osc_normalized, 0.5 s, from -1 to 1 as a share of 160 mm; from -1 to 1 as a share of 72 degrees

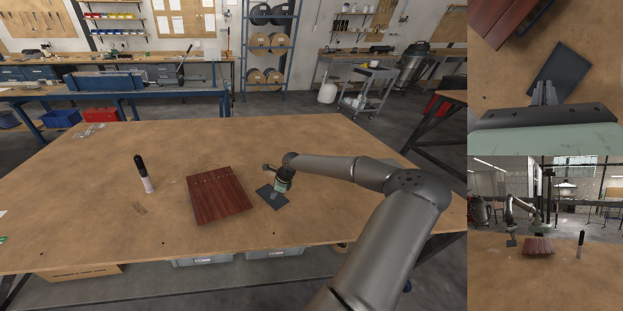R 558 -98 803, 8 19 -98, 92 -39 0, 6. Base. Camera 19 142 1456, 80 -7 -60, -9 -100 0

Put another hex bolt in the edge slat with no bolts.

[0.122, 0.397, 0.350, -0.169, 0.050, 0.174, 1.00, 0.000, 0.000, 0.000]
